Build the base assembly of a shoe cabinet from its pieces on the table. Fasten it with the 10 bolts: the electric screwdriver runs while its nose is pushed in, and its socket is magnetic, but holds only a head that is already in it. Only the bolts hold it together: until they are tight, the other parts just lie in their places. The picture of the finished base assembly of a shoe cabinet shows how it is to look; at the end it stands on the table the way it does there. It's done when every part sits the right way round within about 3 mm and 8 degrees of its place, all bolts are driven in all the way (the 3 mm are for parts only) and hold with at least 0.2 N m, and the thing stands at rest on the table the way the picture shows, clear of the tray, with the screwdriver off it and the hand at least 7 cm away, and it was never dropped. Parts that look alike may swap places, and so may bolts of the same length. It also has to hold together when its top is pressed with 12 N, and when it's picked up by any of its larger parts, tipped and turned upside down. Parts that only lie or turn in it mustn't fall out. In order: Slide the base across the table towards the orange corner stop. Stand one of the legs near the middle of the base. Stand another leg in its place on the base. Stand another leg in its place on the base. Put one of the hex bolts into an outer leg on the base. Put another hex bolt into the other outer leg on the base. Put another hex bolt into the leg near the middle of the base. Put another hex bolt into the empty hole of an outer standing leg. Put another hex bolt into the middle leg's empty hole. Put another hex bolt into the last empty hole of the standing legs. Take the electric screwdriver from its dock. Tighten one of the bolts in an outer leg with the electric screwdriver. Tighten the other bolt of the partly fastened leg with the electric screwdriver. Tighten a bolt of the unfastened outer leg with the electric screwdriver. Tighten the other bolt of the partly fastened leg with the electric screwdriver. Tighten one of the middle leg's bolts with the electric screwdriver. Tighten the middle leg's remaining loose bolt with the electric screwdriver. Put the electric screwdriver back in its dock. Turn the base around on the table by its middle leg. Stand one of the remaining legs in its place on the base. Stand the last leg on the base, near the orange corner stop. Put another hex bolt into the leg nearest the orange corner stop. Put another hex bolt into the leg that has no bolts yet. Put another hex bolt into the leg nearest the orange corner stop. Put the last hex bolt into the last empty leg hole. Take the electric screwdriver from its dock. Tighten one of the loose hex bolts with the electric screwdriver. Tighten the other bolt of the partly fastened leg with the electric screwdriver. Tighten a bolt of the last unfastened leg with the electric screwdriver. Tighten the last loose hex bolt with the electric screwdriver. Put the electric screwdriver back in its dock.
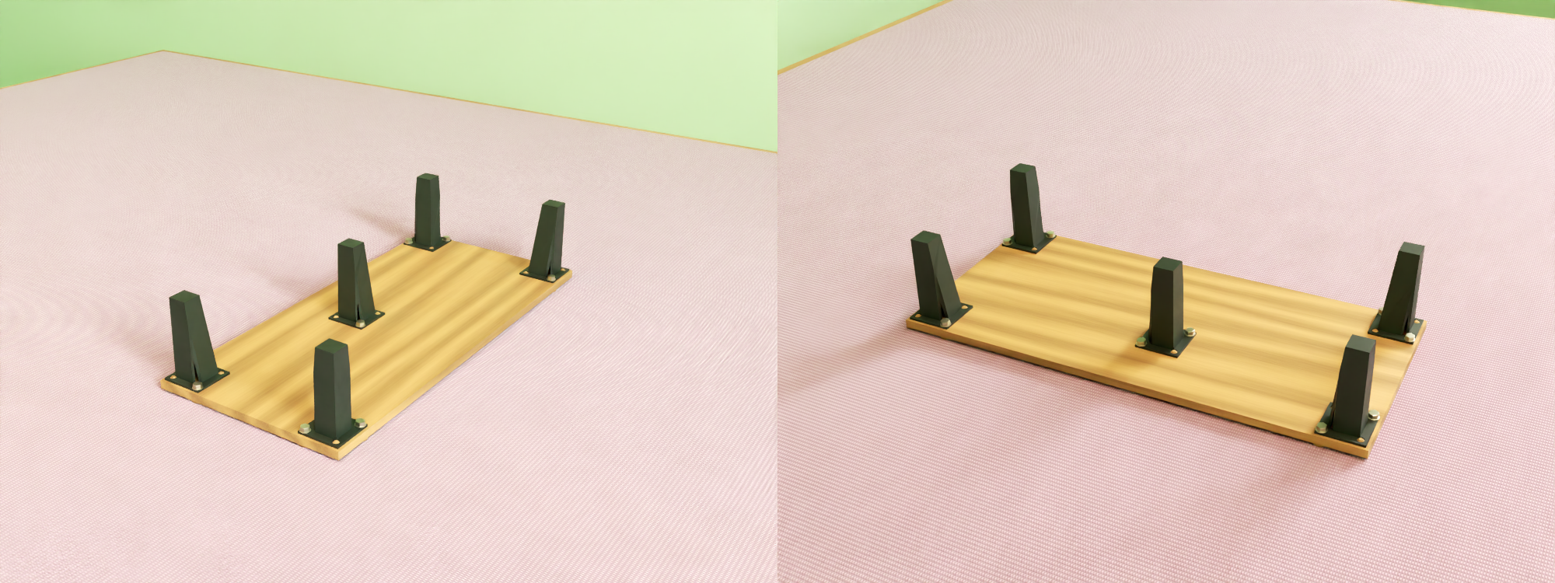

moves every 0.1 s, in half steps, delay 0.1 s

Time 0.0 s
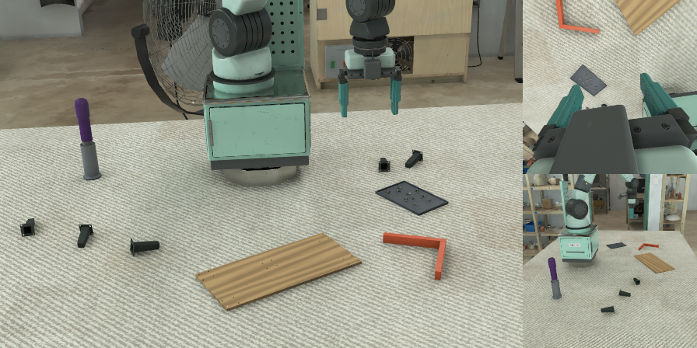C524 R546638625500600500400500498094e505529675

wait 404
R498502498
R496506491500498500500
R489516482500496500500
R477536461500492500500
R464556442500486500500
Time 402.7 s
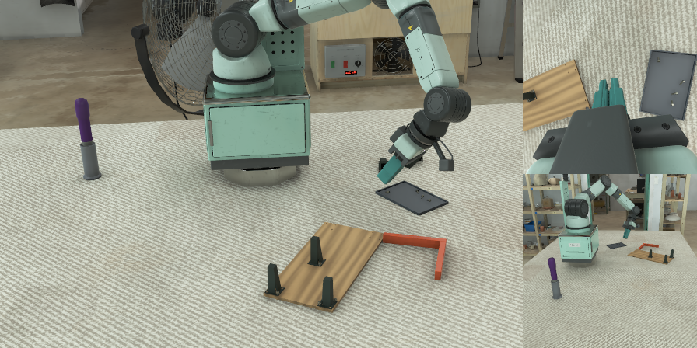C524 R555682636452584526561511578006e560580678

R441502414479518480500
R436502419479518482500
R434502420479518482500
R434502420479518482500
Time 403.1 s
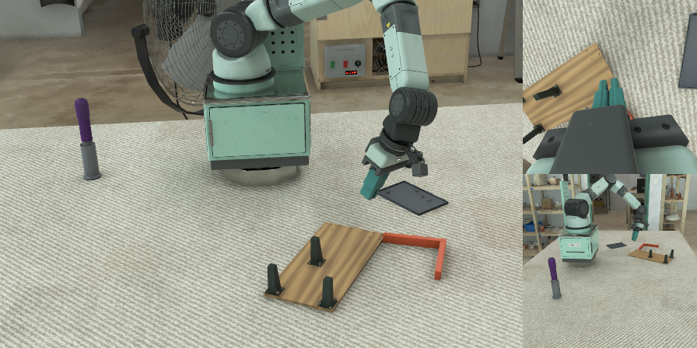C524 R543683618467593519573512568006e554575668

R431500422479518482500
R429498425479518482500
R422498428479518482500
R421500432479516482500
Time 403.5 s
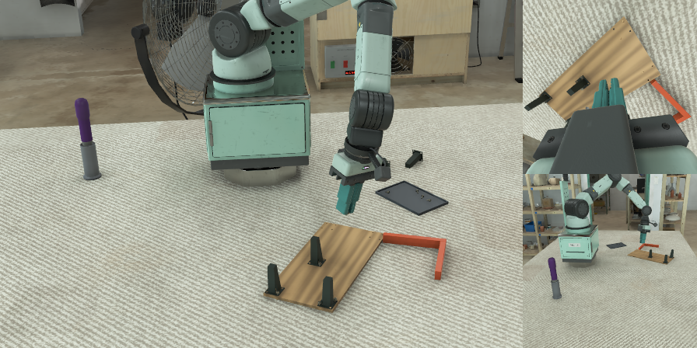C524 R529683602481598508582511556006e544570657

R419502434481516482500
R417500433481516482500
R413500435481516482500
R411502441481516482500
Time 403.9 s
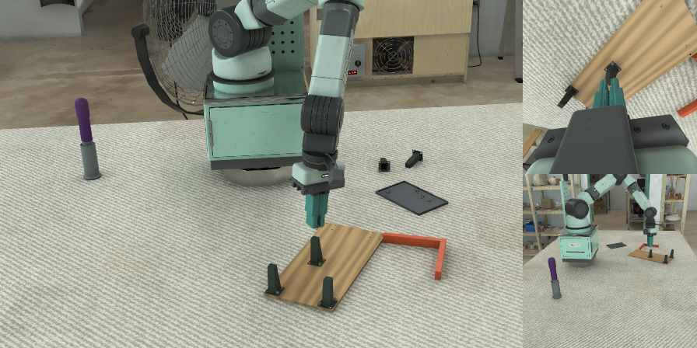C524 R512683589494600496589507544006e530565646

R415512445483516483500
R421524446485514485500
R445542455488510490500e430526452
R468556465491506492500
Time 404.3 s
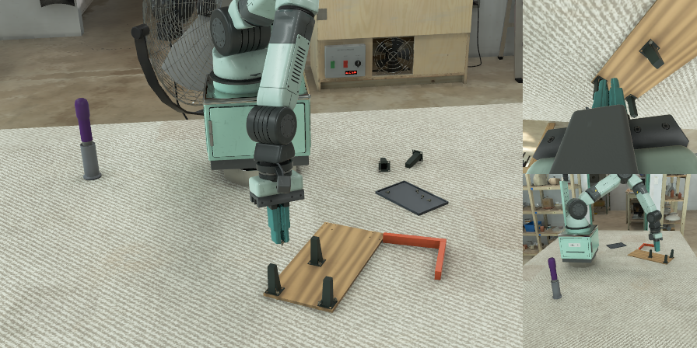C524 R495685577504599484594501534006e510564634

R490562476
R499558484
R506542491
R503524494
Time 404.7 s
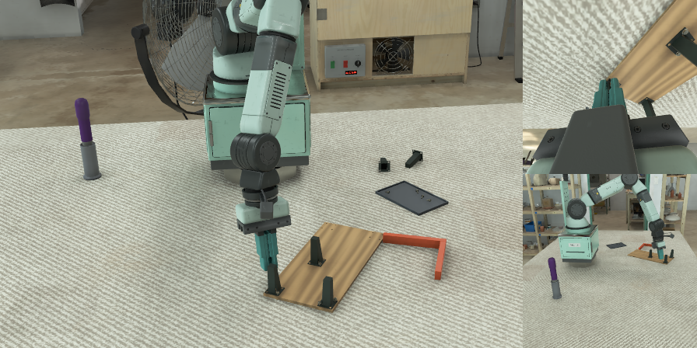C524 R491697571507598480595499531006e503573627

hold
R500502498
hold
hold
hold
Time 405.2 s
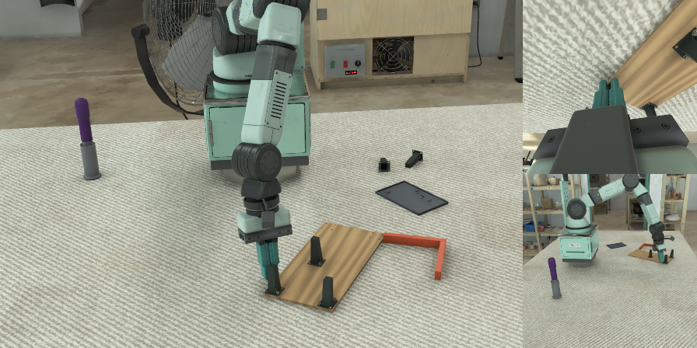C524 R491700571507598480595500531006e502575626

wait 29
R500504498
R498506498
R498508498
R498508498
hold
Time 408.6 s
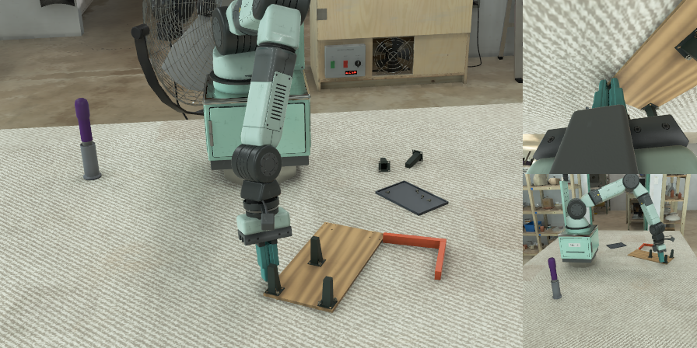C524 R491701570507598480595500531006e502576625

R500504500
hold
R500504500
R500504500
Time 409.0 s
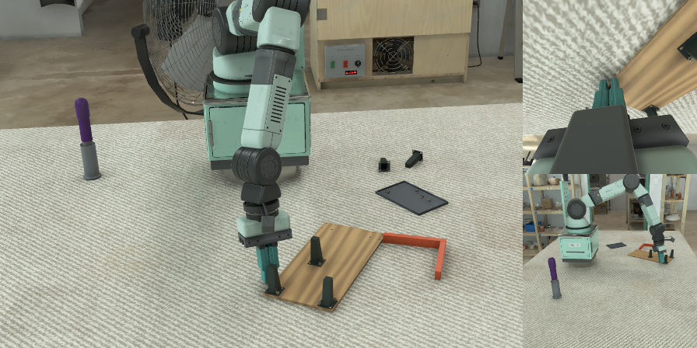C524 R491702570507598480595500531006e502577625

R500504500
R500504500
R500504500
hold
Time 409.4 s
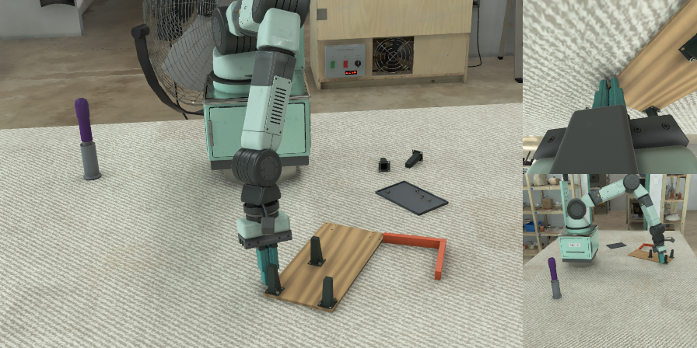C524 R491703570507598480595500531006e502578624

hold
hold
hold
hold
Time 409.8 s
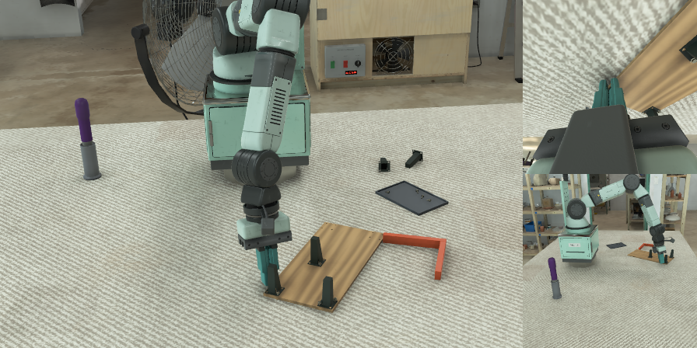C524 R491703570507598480595500531006e502578624

hold
R500500500500502500505
hold
R500500500500500500500
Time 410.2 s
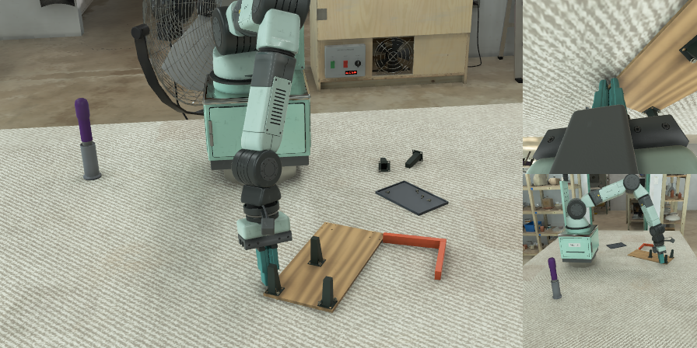C524 R491703570507598480595500531006e502578624

hold
hold
hold
hold
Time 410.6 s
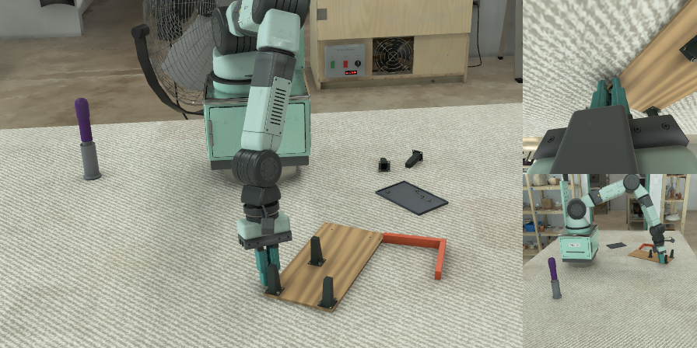C524 R491703570507598480595500531011e502578624

hold
hold
hold
hold
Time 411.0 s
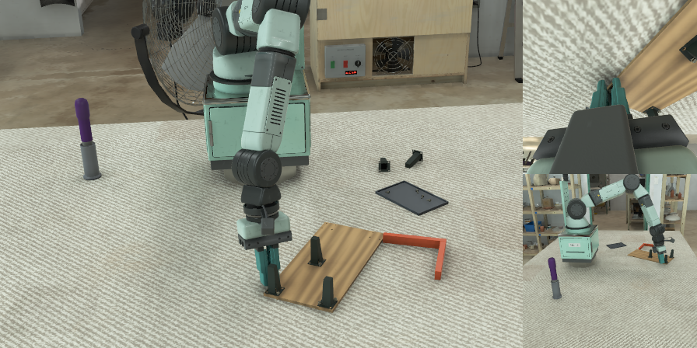C524 R491703570507598480595500531011e502578624

hold
hold
hold
hold
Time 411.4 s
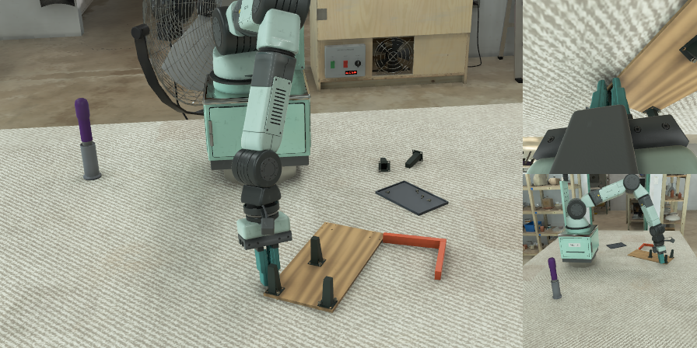C524 R491703570507598480595500531011e502578624

hold
hold
hold
hold
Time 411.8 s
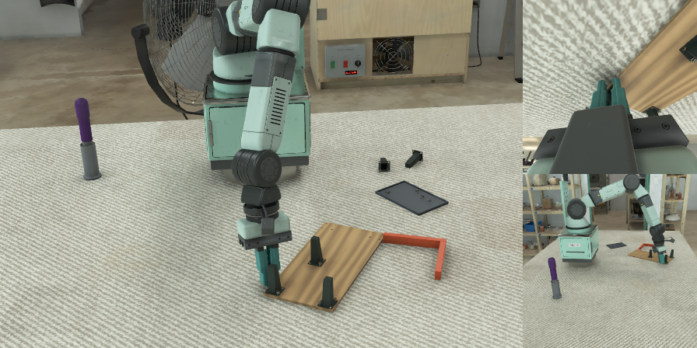C524 R491703570507598480595500531011e502578624

hold
hold
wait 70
R500498500
R500490502
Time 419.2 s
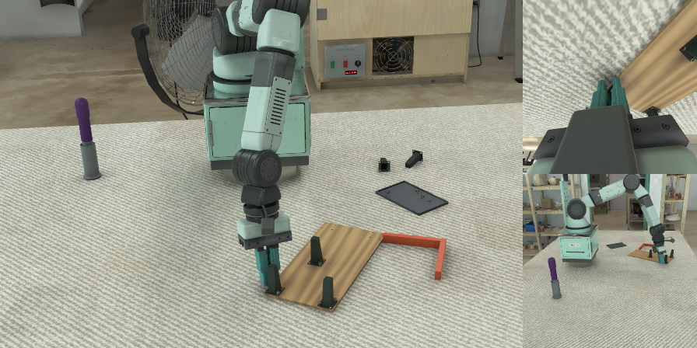C524 R491703570507598480595500531011e502578624

R497472506
R490450508
R478428510500502502500
R459408513
